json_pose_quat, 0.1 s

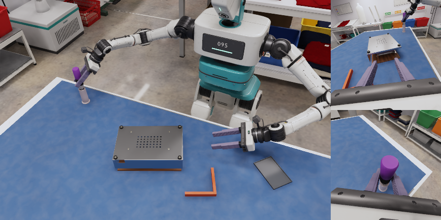R 454 -700 148, 55 -47 -69, -65 -76 0, 36. L 476 117 122, 30 -89 -35, -95 -32 0, 60. Base. Camera 1268 360 1111, -61 -38 -70, -49 87 -5
{"right": {"position": [0.454, -0.700, 0.148], "rotation": [0.135, 0.862, -0.320, 0.370], "gripper": 0.036}, "left": {"position": [0.476, 0.117, 0.122], "rotation": [0.332, 0.667, -0.479, 0.465], "gripper": 0.060}, "base": [0.000, 0.000, 0.000]}

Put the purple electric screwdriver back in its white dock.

{"right": {"position": [0.454, -0.700, 0.140], "rotation": [0.135, 0.862, -0.320, 0.369], "gripper": 0.000}}
